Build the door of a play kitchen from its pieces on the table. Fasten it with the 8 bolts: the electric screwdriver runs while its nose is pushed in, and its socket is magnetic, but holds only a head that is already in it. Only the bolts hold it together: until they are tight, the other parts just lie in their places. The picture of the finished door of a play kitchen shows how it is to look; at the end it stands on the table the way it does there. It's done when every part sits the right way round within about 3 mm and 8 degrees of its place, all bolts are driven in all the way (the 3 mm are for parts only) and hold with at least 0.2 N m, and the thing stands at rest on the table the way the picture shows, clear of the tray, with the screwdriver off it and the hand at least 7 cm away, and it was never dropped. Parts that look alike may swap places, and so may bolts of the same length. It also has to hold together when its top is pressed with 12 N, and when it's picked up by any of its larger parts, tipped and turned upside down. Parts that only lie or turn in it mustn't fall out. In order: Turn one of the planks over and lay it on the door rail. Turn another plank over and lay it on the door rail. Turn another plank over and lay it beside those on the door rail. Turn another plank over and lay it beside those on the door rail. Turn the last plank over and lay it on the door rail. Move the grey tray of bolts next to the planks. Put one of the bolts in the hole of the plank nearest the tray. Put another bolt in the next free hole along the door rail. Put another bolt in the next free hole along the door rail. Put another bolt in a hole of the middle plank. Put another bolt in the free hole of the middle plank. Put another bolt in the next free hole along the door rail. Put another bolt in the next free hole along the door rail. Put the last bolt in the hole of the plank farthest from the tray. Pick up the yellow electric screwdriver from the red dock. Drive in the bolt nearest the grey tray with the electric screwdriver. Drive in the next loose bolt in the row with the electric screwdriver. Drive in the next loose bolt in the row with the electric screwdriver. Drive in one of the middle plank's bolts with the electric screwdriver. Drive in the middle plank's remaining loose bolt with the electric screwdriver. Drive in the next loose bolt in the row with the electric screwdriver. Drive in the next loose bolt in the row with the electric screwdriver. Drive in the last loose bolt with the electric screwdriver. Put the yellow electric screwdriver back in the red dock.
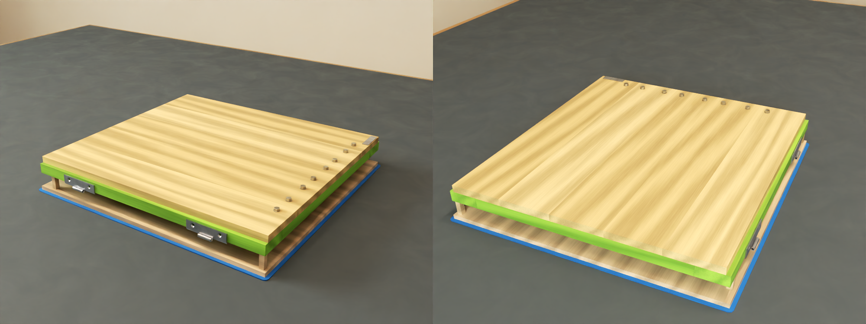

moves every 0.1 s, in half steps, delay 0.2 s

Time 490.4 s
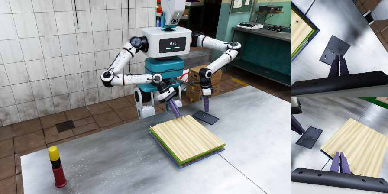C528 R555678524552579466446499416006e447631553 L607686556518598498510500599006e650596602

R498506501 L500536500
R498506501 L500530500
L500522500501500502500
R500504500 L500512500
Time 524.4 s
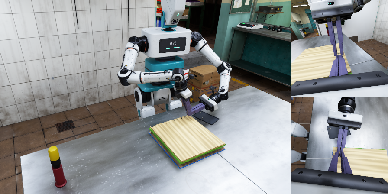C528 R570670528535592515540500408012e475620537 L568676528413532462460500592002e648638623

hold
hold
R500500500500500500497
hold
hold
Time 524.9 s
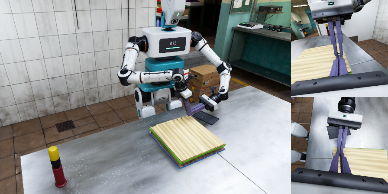C528 R570670528536592515540499408006e475620537 L568676528413532463460500592002e648638623

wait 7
L500500500500500500514
L500500500500500500507
hold
hold
hold
L500500500500500500496
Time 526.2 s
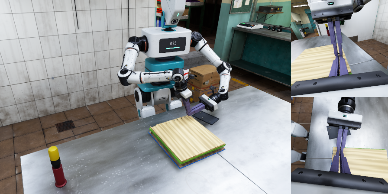C528 R570670528536592515540499408006e475620537 L568676528413532463460500592016e648638623

hold
hold
hold
L500500500500500500497
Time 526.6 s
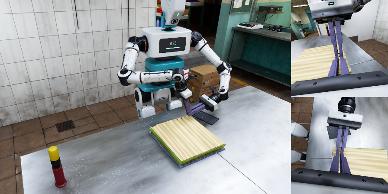C528 R570670528535592515540500408006e475620537 L568676528413532463460500592012e648638623

hold
R499486498 L508496503
R499468498 L521492509
R495472498500506500500 L529490512
R490492495501512502500e486490497 L529490512
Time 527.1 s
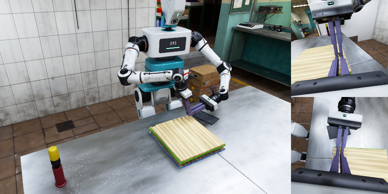C528 R570668528536592515540500408006e475619537 L570675529413532463460500592008e649637624

R474508489500526504500 L521496509504500499500
R460514481500542504500 L514502507509500494503e514476499
R449520479500552504500 L513508510520498486503
R444522477499556503500 L519514514531494475503
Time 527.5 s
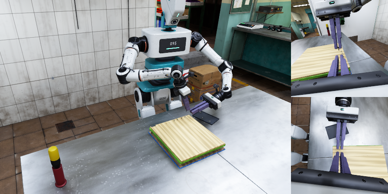C528 R566667526536593509526500403006e469618537 L575674531413534463460498592008e653634626

R444524477499558503500 L523518521540492469503
R445524474500560500500 L528520523544490465497
R449524475499558498500 L531520524545488463500
R450522477499554496500 L531518524543484462500
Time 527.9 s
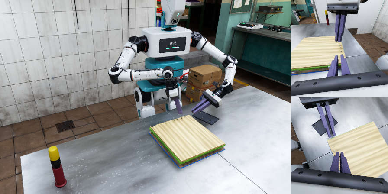C528 R554672521534594493483499402006e457619542 L579677535424558470454484588011e658620621

R461522483499542496500 L530516527540482460506
R475522491499526498500 L533516528540480459500
R486520497499514498500 L536514525537478457500
R494514500 L535514523534478456500
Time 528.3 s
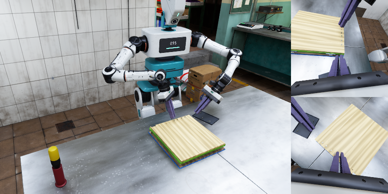C528 R544677517532593480449499414006e450621546 L586681540448584485438475574006e657605612

R498506501 L536512525534478454500
R500502500 L534510525531476453503
L533510524525476456503
L530510521521480460497
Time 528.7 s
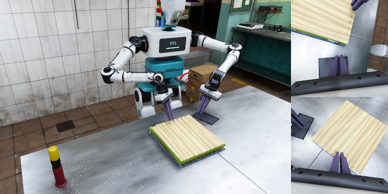C528 R543679517532592479445499416006e449622547 L594684545480598502419482556010e649596601

L521510515515486468500
L511508511510490481500
L505506507503496492500
L501504502501500497500
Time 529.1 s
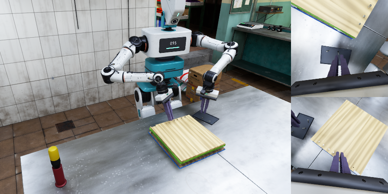C528 R543679517532592479446499416006e449622547 L599685549504599514410497543004e641593595

hold
L500500500
hold
hold
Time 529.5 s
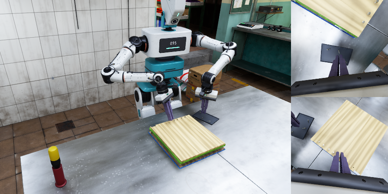C528 R543679517532592479446499416006e449622547 L599686550507598516409500541004e639593593

hold
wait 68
R500502500 L500504500
R500504500 L498512501
R501506502 L498522501
